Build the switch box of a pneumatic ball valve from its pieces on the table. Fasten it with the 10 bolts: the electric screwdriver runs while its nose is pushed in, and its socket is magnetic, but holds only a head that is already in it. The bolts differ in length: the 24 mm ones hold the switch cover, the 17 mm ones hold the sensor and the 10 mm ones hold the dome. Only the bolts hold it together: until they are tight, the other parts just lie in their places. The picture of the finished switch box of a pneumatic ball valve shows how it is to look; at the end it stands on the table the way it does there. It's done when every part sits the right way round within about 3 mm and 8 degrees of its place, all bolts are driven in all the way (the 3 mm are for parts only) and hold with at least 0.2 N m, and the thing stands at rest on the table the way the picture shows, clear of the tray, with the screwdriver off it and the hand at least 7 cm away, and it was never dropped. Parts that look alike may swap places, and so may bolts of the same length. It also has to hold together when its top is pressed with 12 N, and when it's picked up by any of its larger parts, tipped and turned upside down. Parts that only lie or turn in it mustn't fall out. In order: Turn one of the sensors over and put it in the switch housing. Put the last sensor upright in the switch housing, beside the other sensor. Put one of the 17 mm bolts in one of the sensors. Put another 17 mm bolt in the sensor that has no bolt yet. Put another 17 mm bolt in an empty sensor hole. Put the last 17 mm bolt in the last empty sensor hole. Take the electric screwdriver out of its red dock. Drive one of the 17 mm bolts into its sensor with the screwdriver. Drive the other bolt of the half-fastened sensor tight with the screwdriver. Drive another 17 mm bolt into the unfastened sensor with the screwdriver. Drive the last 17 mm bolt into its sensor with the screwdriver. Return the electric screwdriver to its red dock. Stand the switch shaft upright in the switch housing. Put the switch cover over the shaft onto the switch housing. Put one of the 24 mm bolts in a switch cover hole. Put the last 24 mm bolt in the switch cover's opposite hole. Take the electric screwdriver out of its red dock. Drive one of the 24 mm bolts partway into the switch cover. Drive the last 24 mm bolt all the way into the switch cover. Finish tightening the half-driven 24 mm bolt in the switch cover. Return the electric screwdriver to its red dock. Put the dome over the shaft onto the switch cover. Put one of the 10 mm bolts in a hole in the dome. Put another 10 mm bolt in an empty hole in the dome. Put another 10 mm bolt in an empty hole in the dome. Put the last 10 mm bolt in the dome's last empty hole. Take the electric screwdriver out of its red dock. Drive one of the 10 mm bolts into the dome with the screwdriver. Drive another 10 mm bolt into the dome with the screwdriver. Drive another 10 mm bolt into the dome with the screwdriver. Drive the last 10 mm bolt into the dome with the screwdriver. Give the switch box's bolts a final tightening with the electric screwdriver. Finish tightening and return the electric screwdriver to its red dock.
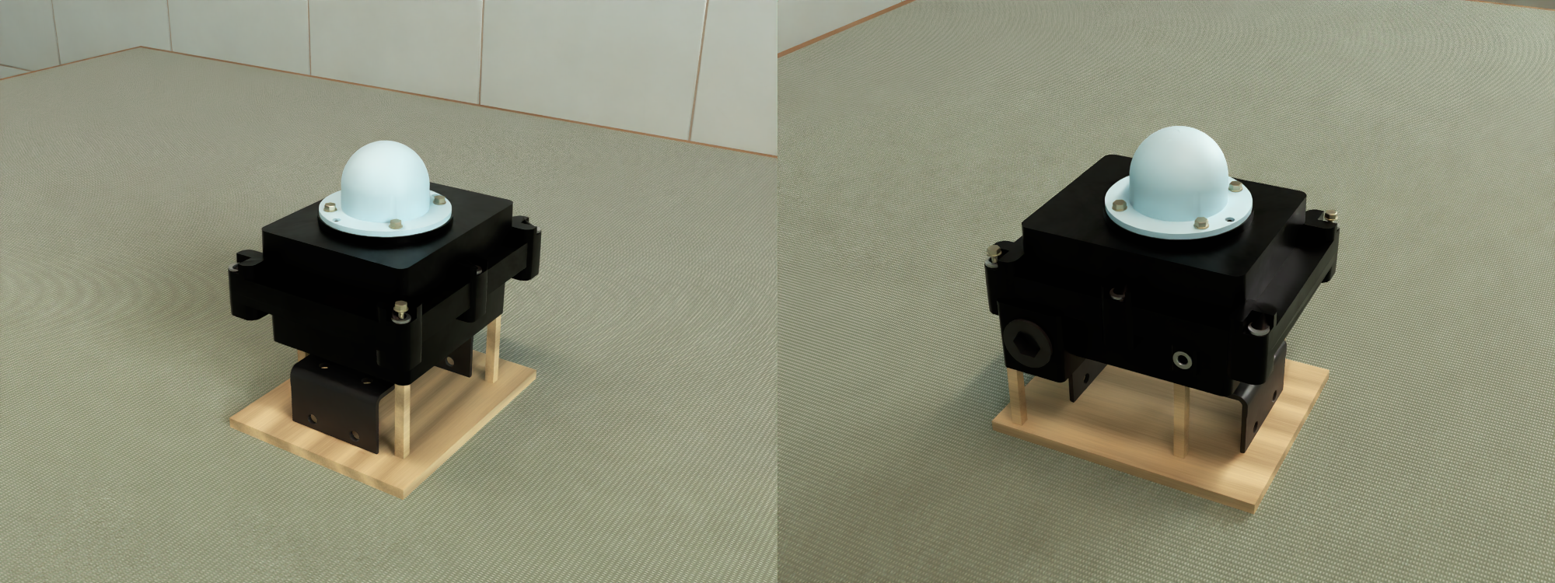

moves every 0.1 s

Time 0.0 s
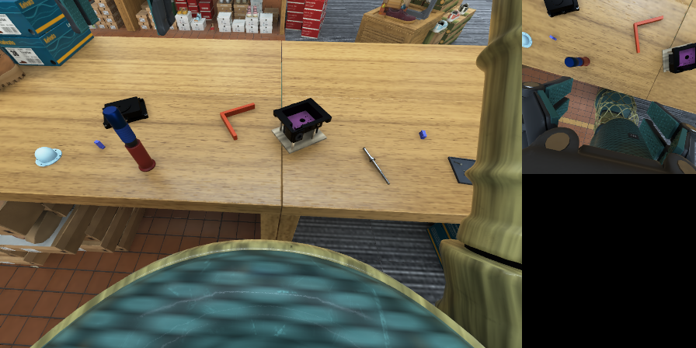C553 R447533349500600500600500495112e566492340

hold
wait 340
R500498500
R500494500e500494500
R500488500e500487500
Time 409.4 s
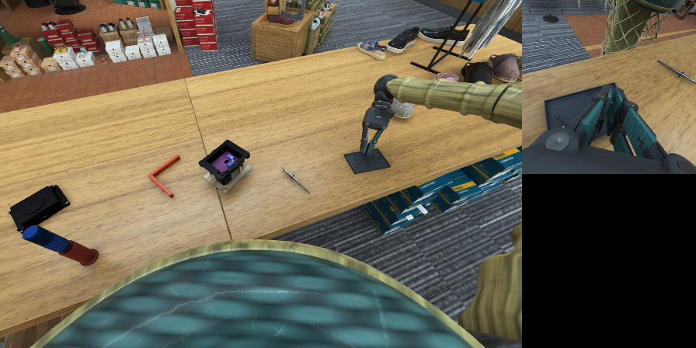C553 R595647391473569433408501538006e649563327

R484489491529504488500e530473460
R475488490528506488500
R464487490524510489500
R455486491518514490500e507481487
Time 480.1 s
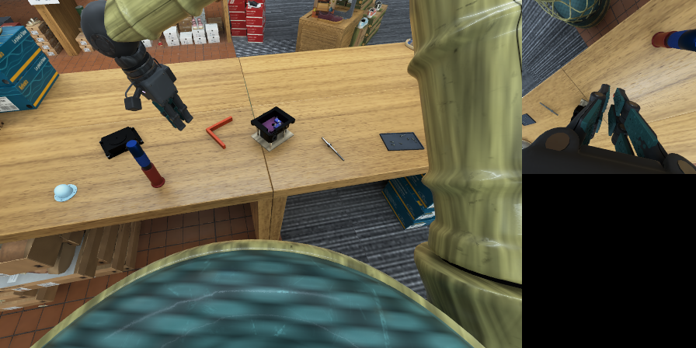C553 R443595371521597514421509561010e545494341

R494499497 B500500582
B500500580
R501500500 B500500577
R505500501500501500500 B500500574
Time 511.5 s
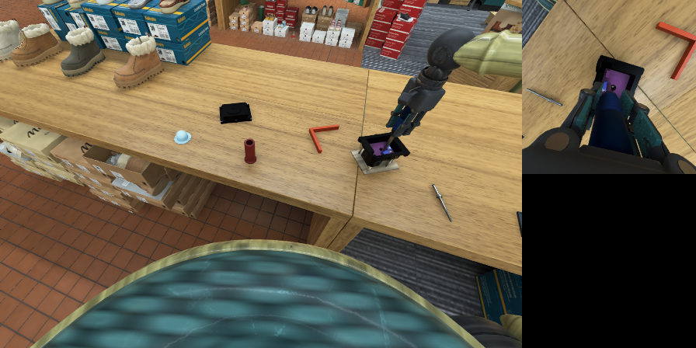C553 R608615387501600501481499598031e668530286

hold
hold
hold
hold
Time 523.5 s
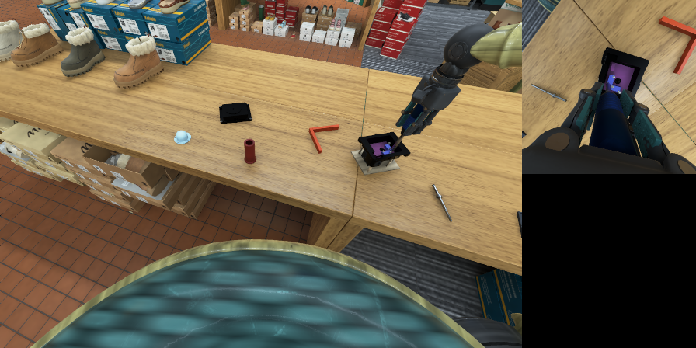C553 R614613385499600501481499598031e661513282

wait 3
R500499500
R500500500
R499501500
R499502500
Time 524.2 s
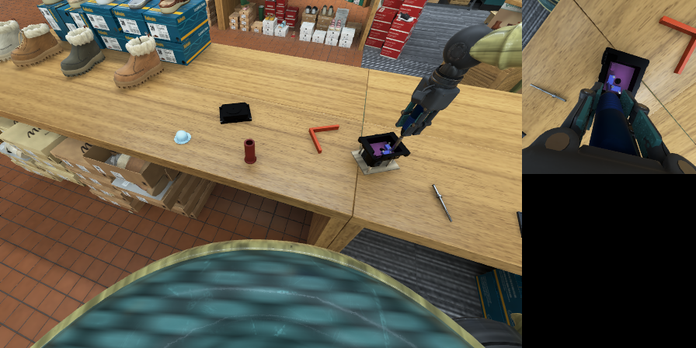C553 R615613385499600501481498598031e661513282

R499502499
hold
R500502500500500500500
R500501500
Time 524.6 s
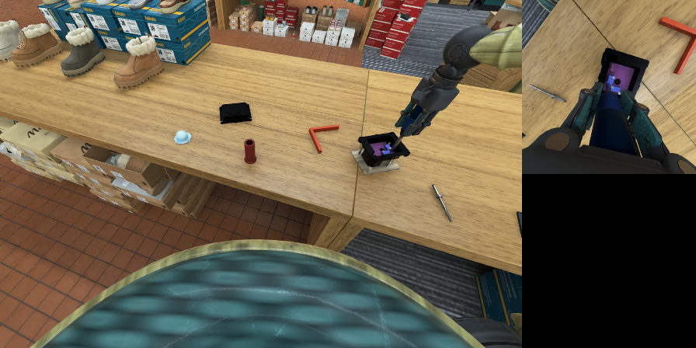C553 R614614385498600502481498598031e662513282

hold
R499502499
hold
R499501500
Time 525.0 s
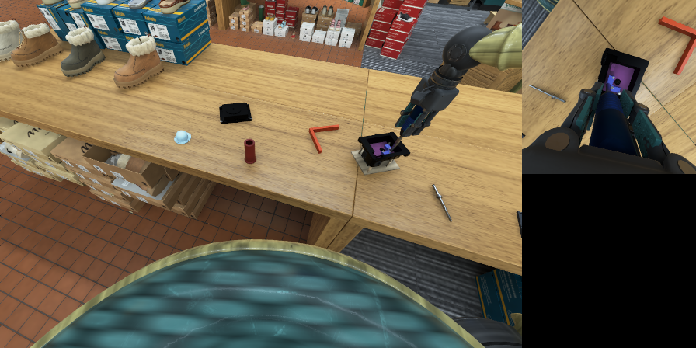C553 R614614385499600502481498598031e662513282

R499501500
R498502500
hold
hold
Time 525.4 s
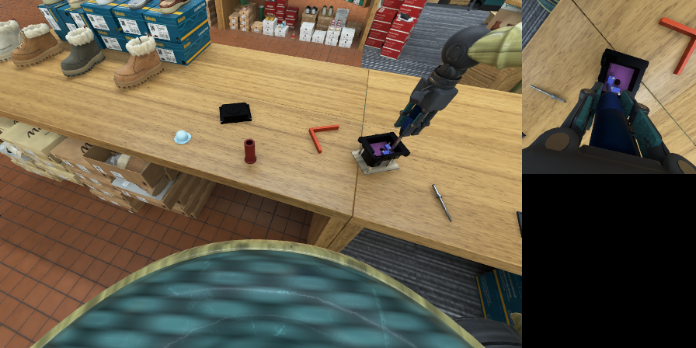C553 R614614385499600501481498598031e661512283

hold
R500501500
hold
hold
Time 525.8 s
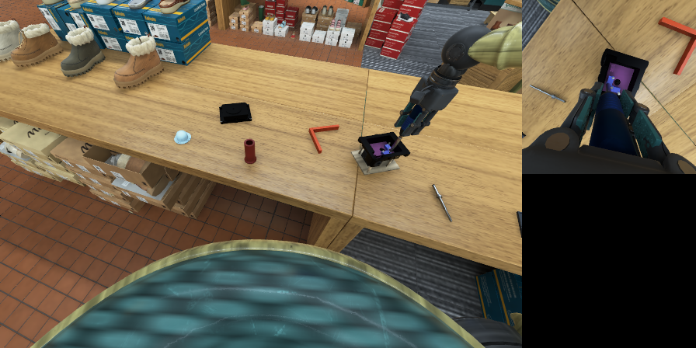C553 R614614385499600501481498598031e661512282

R500502500
hold
hold
hold
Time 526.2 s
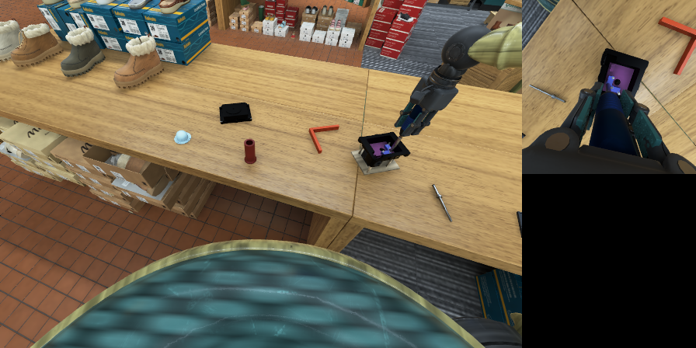C553 R614614385499600501481498598031e661513283

R500503500
R500504500
R500505499
hold
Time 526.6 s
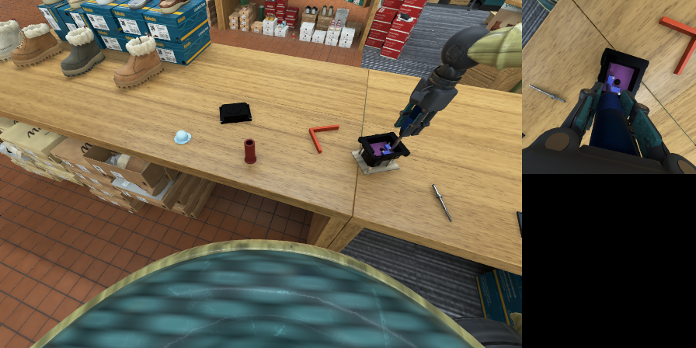C553 R614614385499600501481498598031e661513283

R499504500
R499505500
hold
R500505500
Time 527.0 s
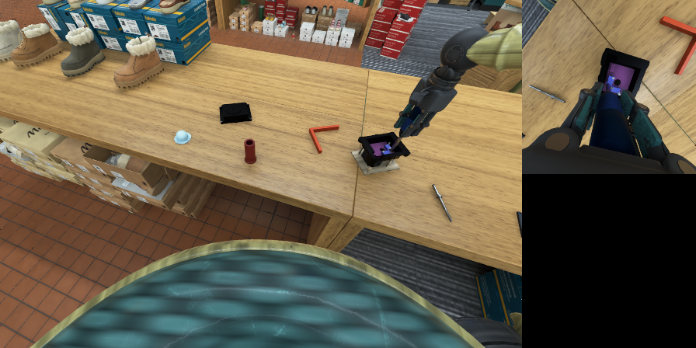C553 R614615385499600501481498598031e661512283

R500505500
hold
R500505500
hold
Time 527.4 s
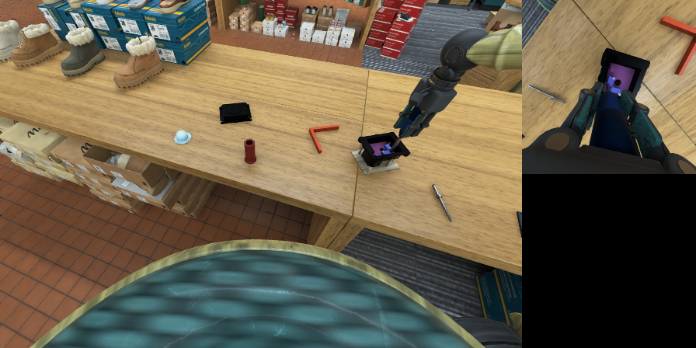C553 R614615385499600501481499598031e661513283

R500505500
hold
R500505500
R500505500
